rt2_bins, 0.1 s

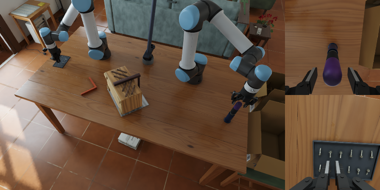R 299 -722 47, 0 1 -100, -99 -16 0, 9. L 379 722 211, 0 -1 -100, 0 100 -1, 60. Camera 1204 375 1169, -57 -20 -80, -34 94 0

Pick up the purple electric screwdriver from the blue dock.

0 128 128 128 128 128 128 226 128 128 122 128 128 128 75
